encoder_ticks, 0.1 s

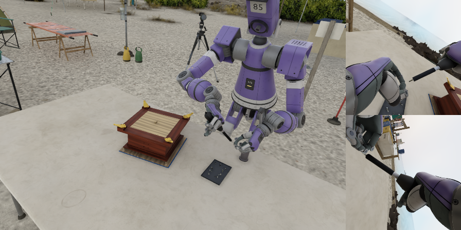R joints 70 23 -65 99 4 -43 6, 609 43 240, 77 -6 -63, 35 87 34, 0, tips 12 50 118, 20 32 117, 6 41 73, -10 38 71. L joints 15 18 -5 120 27 -52 68, 490 126 163, 37 -78 -51, -85 -50 15, 0, tips 18 -40 106, 19 -51 107, 6 -44 68, -10 -41 61. Torso joints 475. Base. Camera 1339 376 763, -71 -50 -49, -61 79 7
2848,2314,1306,3176,2090,1554,2120,0,12,50,118,20,32,117,6,41,73,-10,38,71,2221,2252,1992,3411,2354,1453,2826,0,18,-40,106,19,-51,107,6,-44,68,-10,-41,61,475,0,0,2048

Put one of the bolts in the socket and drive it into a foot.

2862,2338,1310,3184,2123,1562,2111,0,29,70,106,22,22,110,6,42,70,-10,39,65,2262,2275,1959,3404,2321,1385,2806,0,18,-35,106,18,-58,107,6,-44,70,-10,-40,65,475,0,0,2048
